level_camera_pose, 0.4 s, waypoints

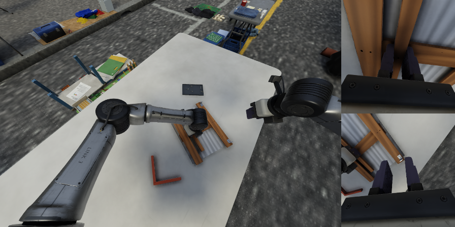R 330 397 209, 0 97 26, 100 0 0, 26. L 120 612 205, 1 100 -1, 90 0 44, 18. Base. Head 0 62. Camera 641, 0 88 47, 100 0 0
R583599302500597526600500500026 L530653301501600499590500544018 B500500500 E500500

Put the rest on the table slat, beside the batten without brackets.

R582599302 L530654301501600499590500544033 E499500
